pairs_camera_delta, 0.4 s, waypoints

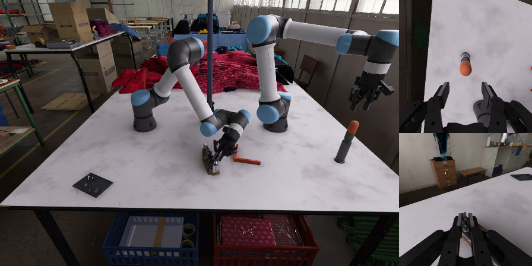R 89 107 993, -53 70 -48, -82 -27 50, 11. L 697 -116 926, 1 86 52, -97 13 -19, 60. Camera 686, -1 -85 -52

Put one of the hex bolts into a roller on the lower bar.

R: position x=+0 y=+5 z=+3 grip=-2
